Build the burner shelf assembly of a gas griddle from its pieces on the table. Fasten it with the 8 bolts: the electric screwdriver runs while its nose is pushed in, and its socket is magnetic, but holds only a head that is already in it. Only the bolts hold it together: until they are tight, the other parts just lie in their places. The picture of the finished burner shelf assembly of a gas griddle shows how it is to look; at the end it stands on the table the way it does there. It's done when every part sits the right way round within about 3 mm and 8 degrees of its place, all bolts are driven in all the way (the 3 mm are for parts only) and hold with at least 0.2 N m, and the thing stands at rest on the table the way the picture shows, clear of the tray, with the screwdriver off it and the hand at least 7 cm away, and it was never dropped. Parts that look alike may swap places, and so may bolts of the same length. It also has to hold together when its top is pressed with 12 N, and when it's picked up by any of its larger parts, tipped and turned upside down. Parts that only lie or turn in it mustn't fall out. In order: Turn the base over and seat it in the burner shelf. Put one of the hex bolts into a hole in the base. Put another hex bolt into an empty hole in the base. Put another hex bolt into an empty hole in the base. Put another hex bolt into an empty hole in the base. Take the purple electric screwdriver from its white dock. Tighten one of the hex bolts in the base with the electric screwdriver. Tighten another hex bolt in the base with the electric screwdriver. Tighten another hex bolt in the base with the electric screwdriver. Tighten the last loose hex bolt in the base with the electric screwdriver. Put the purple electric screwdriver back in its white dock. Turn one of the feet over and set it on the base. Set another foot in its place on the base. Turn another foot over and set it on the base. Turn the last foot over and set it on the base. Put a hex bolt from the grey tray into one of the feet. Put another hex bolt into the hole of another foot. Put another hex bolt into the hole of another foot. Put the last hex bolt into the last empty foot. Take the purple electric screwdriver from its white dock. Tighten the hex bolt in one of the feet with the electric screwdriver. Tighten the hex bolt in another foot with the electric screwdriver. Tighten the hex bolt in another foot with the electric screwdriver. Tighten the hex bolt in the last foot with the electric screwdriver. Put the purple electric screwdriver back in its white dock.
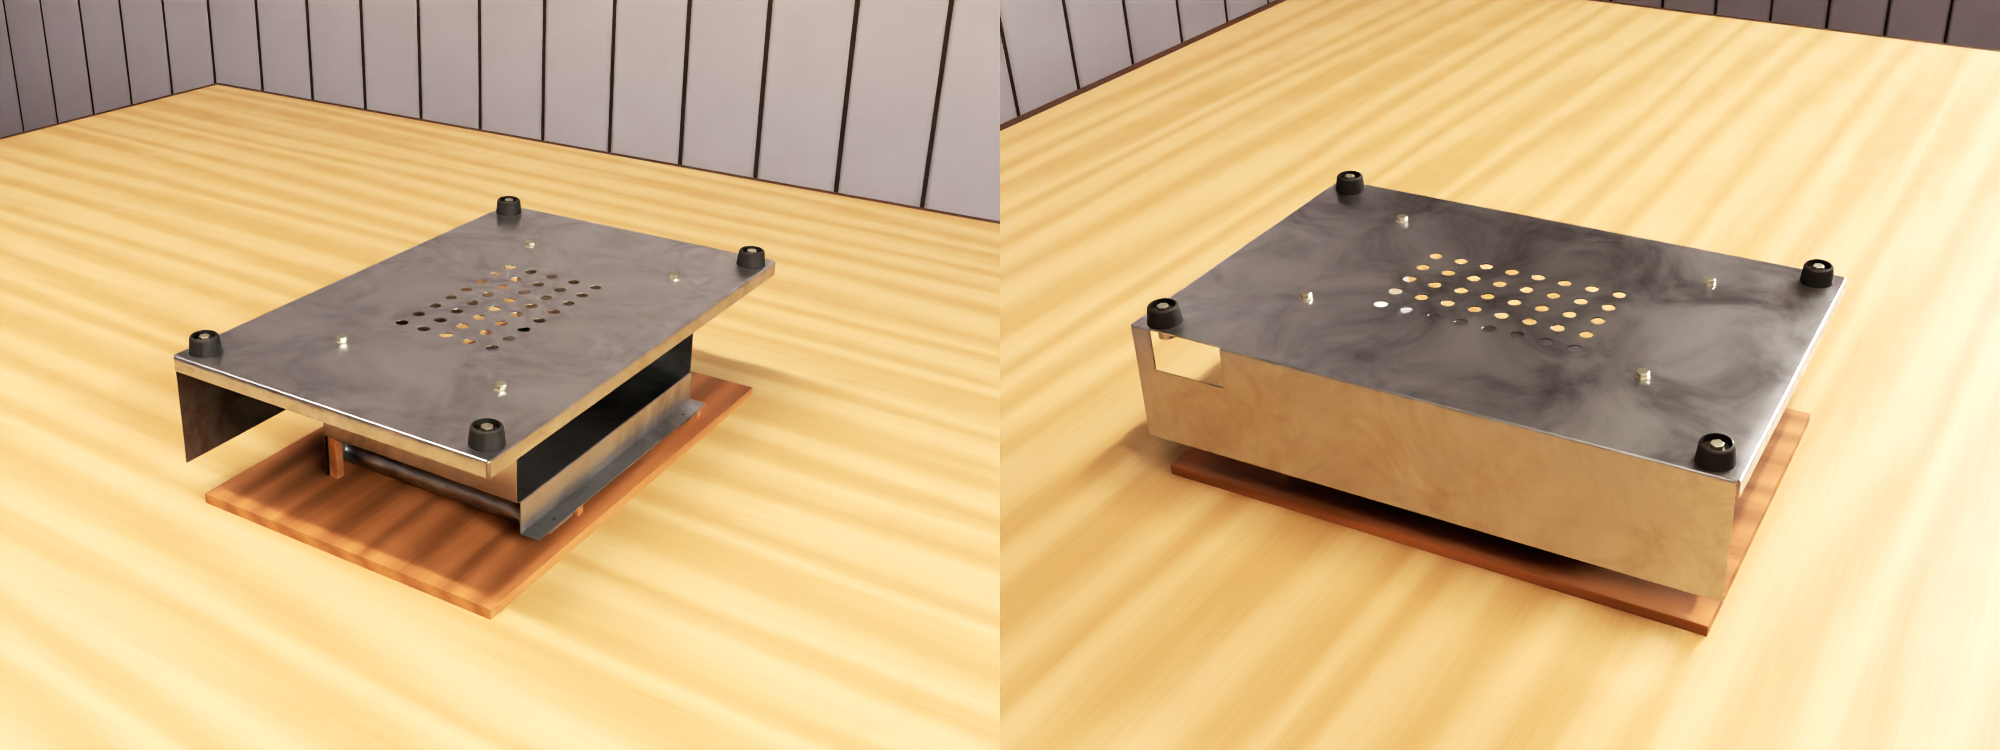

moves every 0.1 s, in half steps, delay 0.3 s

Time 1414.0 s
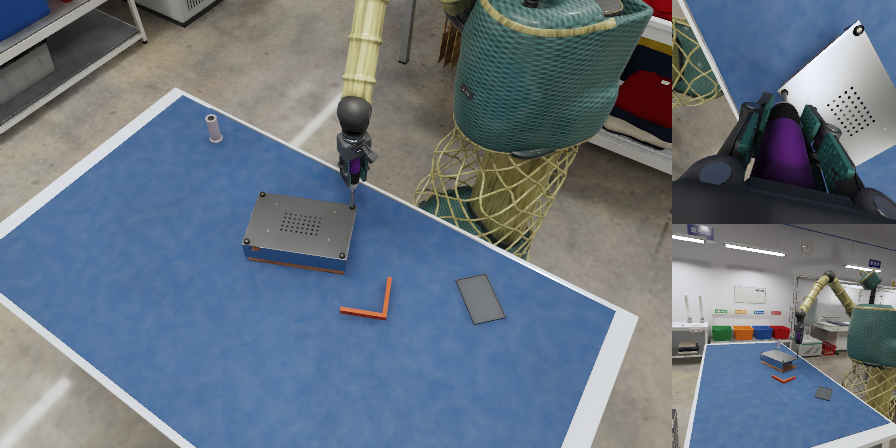C554 R506783499501600500407501462035e529639579

hold
hold
hold
hold
hold
hold
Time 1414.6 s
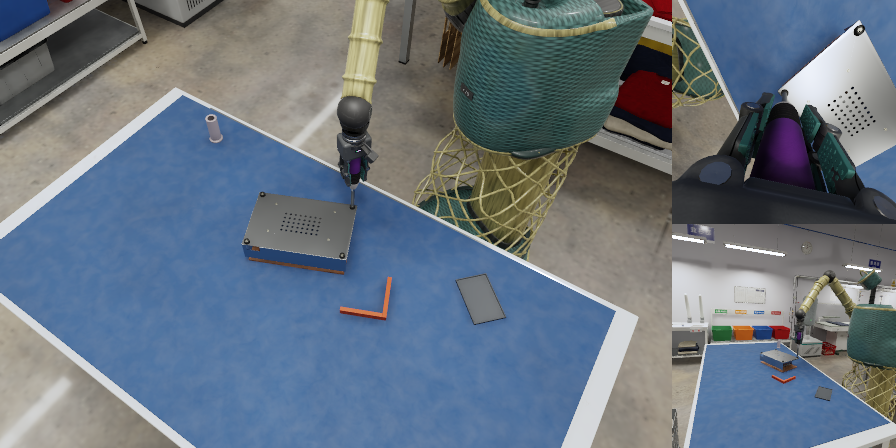C554 R506784499501600499407501462035e529639580

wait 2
R500500500
R500504498
R500506498
R500508500
hold
R500506500
hold
R500506500500500500500
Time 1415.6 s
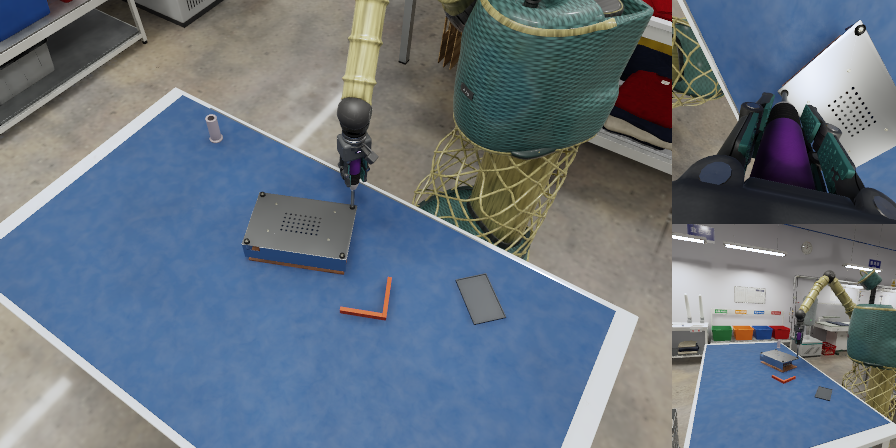C554 R506784499501600500407501462035e528640579

hold
hold
hold
hold
hold
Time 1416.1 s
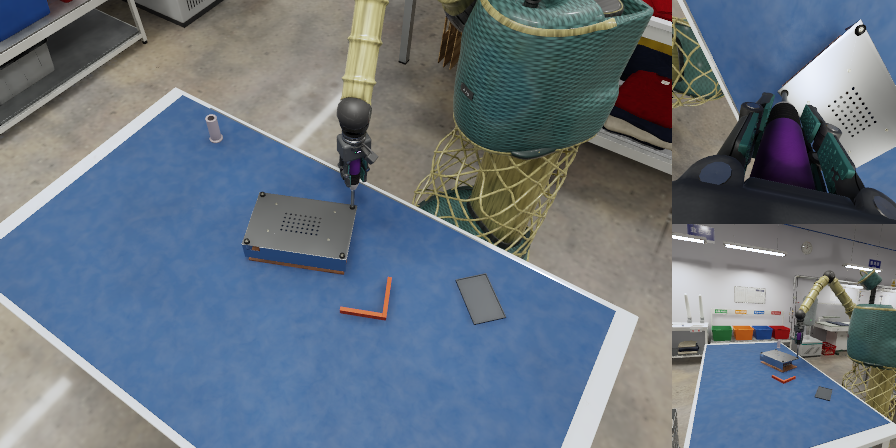C554 R506784499501600500407501462035e528640579

hold
hold
hold
hold
hold
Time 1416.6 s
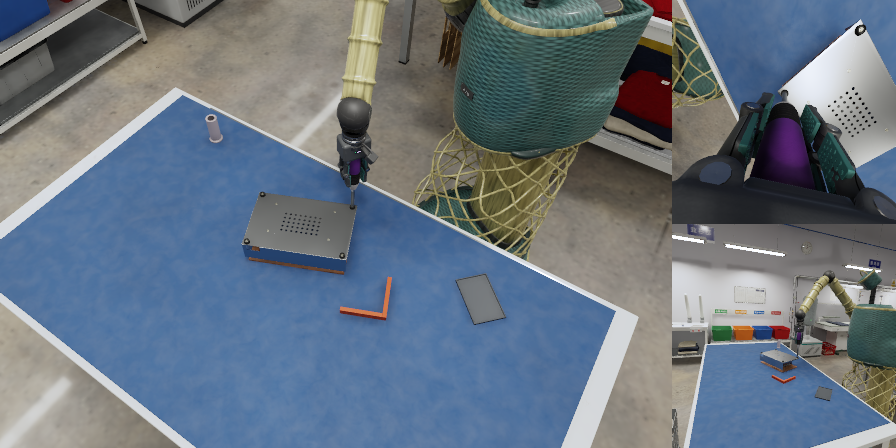C554 R506784499501600500407501462035e528640579

hold
hold
R500506500
R500508500
hold
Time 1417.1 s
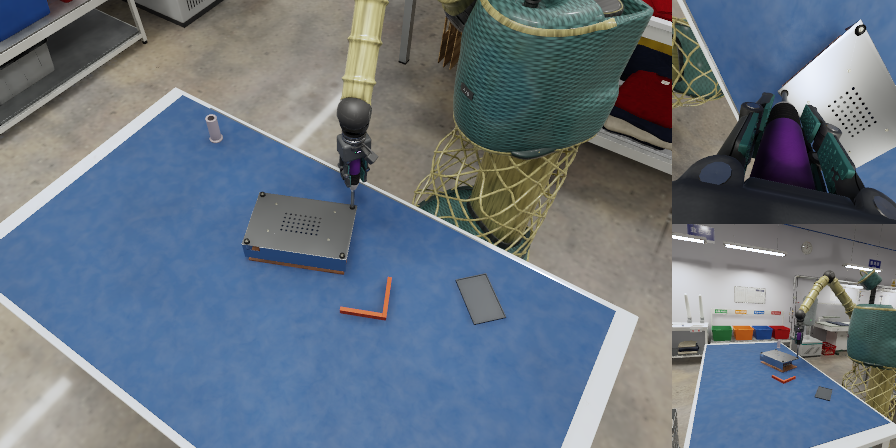C554 R506784499501600500407501462035e528640579

R500508500
hold
R500508500
hold
hold
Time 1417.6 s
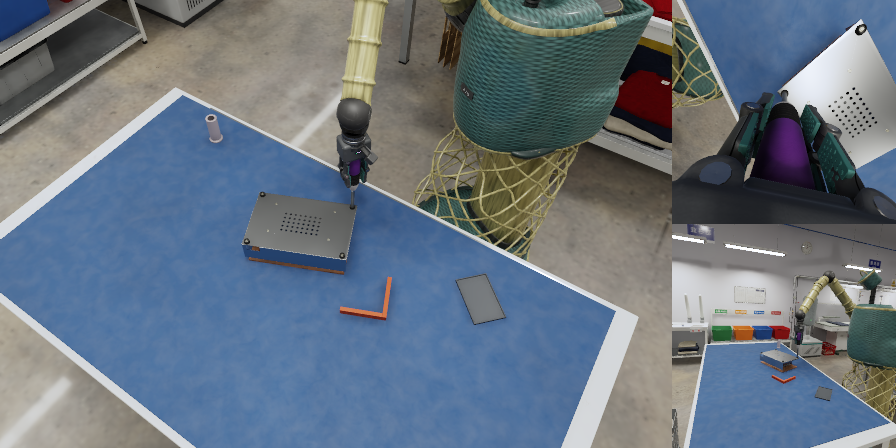C554 R506785499501600500407501462035e528640579

R500508500
hold
hold
hold
hold
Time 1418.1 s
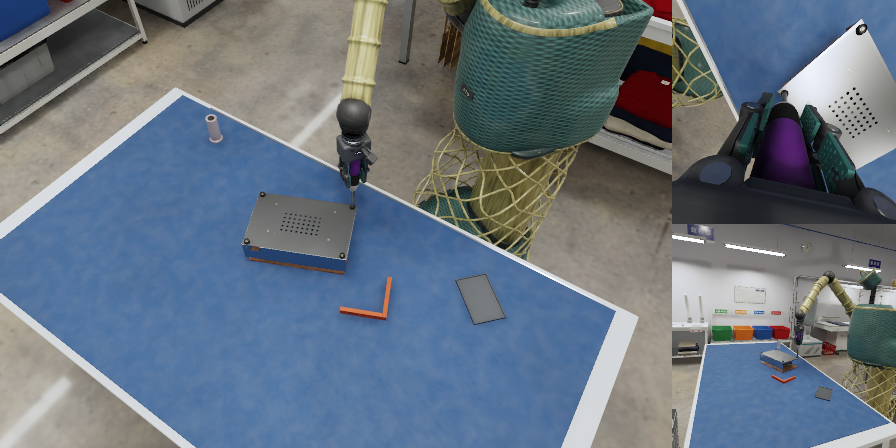C554 R506785499501600500407501462035e528640579

hold
hold
hold
hold
hold
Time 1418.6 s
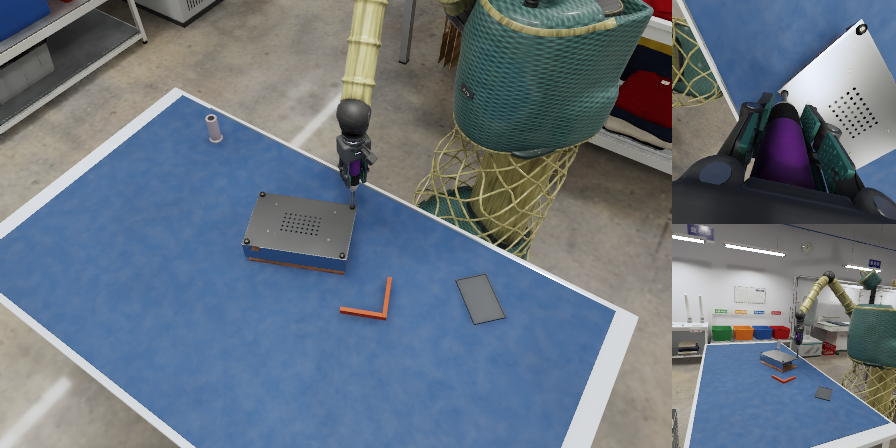C554 R506785499501600500407501462035e528640579

hold
hold
hold
hold
hold
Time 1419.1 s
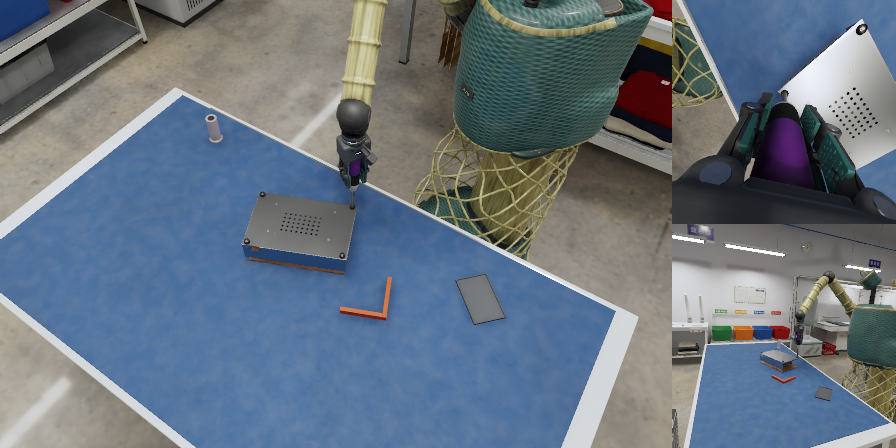C554 R506785499501600500407501462035e528640579

hold
hold
hold
R500506500
hold
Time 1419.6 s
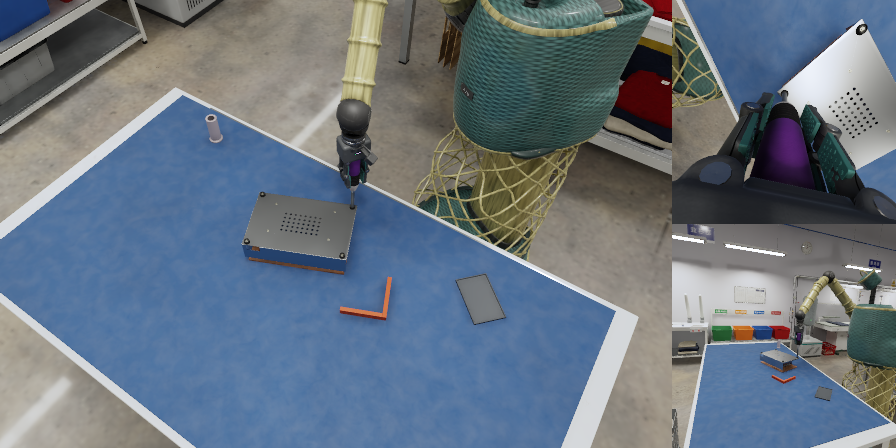C554 R506786499501600500408501462035e528640579

hold
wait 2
R500502500
R500498500
R502494500
R502494500
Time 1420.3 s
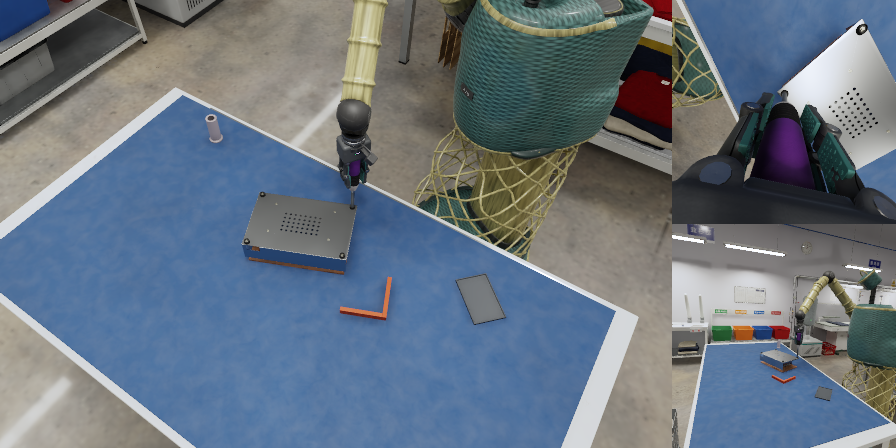C554 R506786499501600500407501462035e528640579

R500490500
R500488500
R500488500
hold
hold
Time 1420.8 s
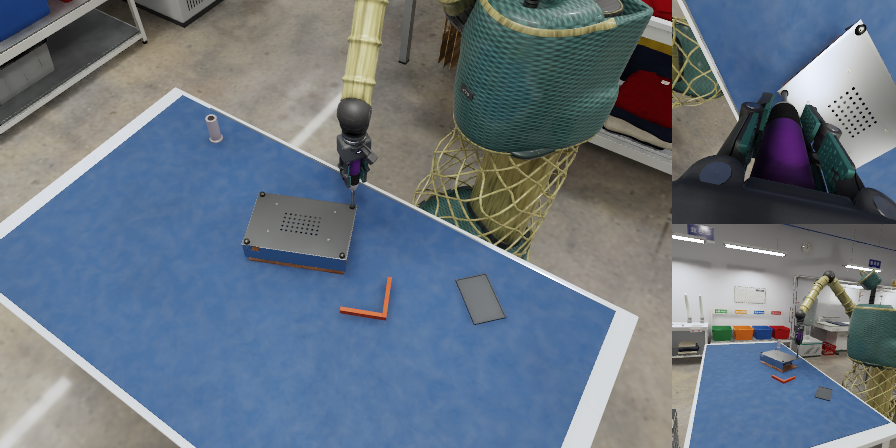C554 R506784499501600500407501462035e528640579

hold
R502494500
R502496500
R502502500
R500506500
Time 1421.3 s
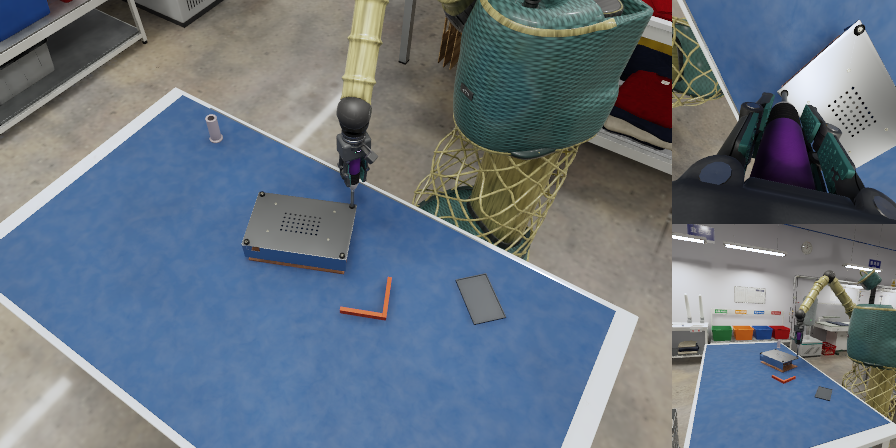C554 R506784499501600500407501462035e529639579

R500506500
hold
hold
hold
hold
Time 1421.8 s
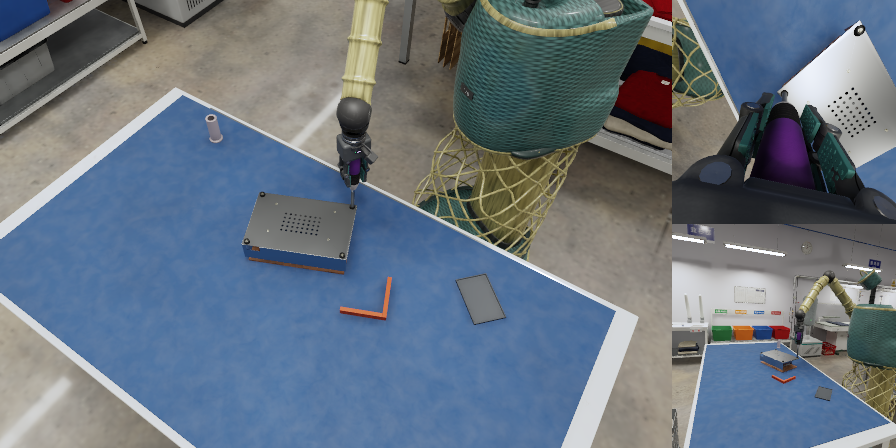C554 R506784499501600500407501462035e528640579

hold
hold
R500504498
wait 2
R502504500
R502504502
hold
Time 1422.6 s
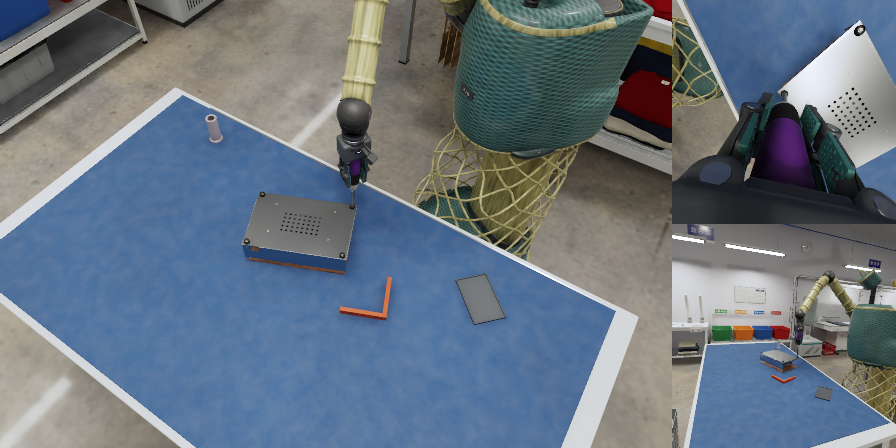C554 R506784499501600500407501462035e528640579

R500504502
hold
hold
R500504500
hold
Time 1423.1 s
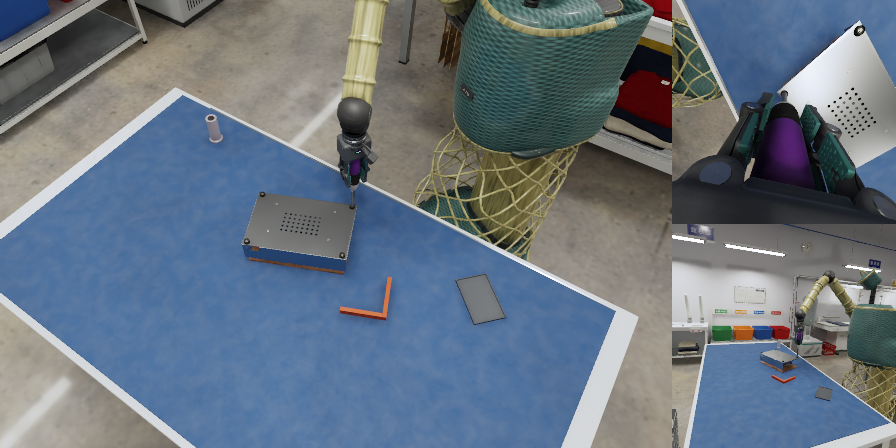C554 R506785499501600499407501462035e528640579

hold
hold
hold
hold
hold
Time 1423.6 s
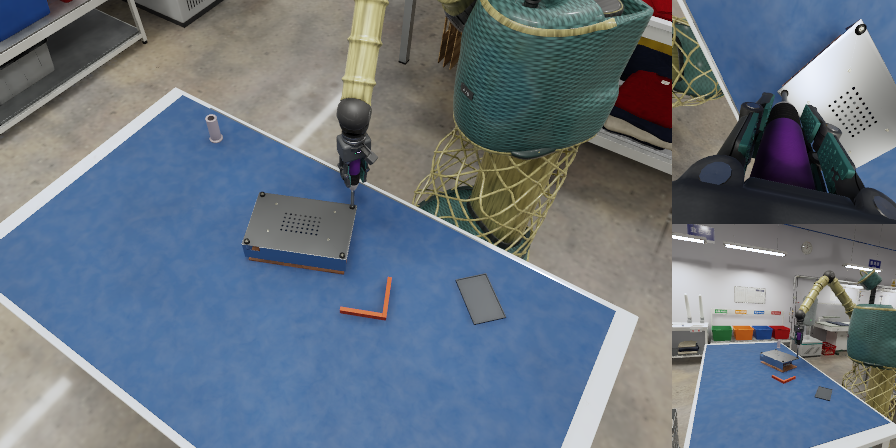C554 R506785499501600500407501462035e528640579

hold
R500500500
R500496500
R500490498
R502488498
hold
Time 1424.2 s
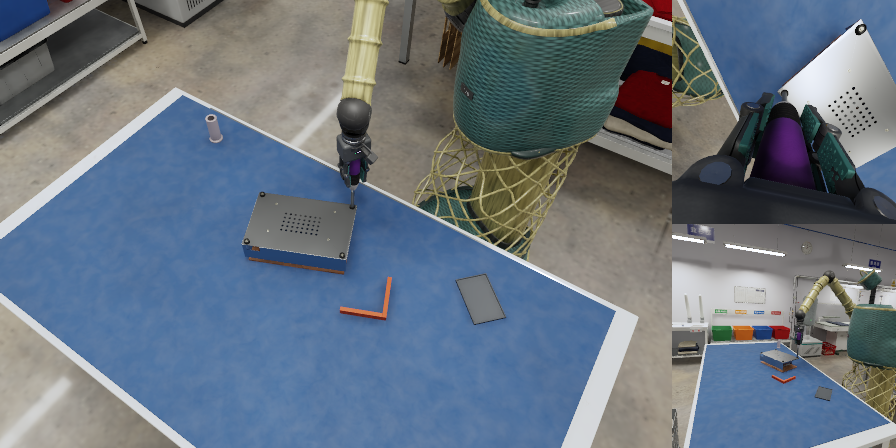C554 R506785499501600500408501462035e528640579

hold
hold
hold
hold
R502494500
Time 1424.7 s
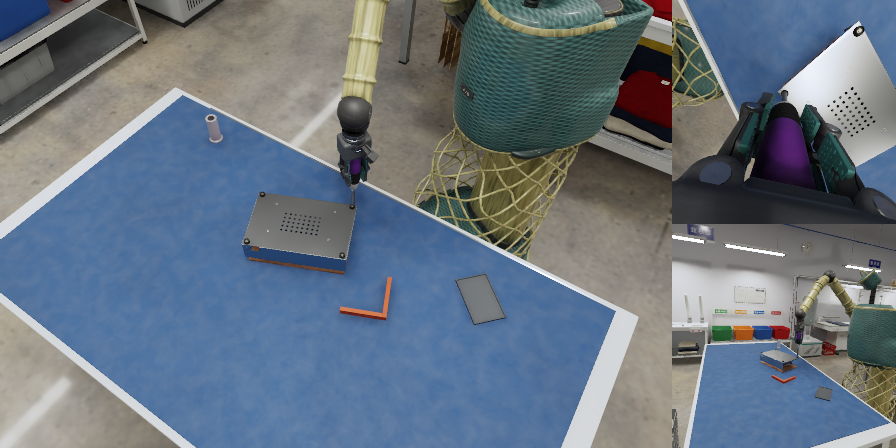C554 R506784499501600500407501462035e529639579

R502486498
R502482494
R504484494
R504488494
hold
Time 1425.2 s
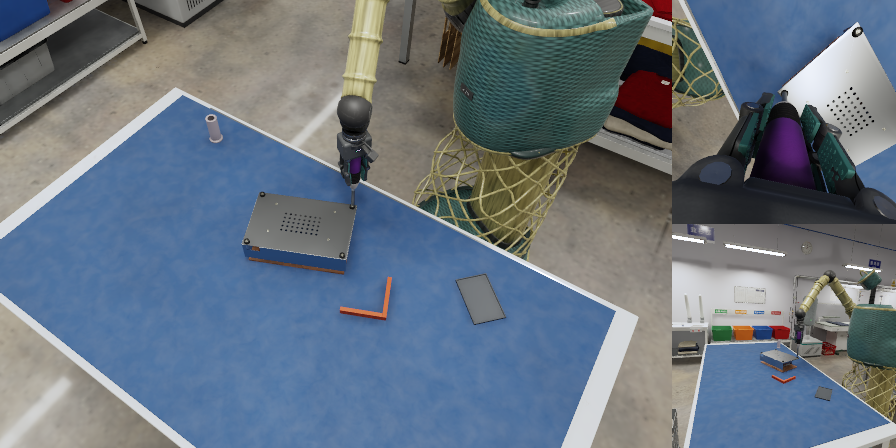C554 R506782498501600500407501462035e529639580

hold
hold
hold
hold
hold
hold
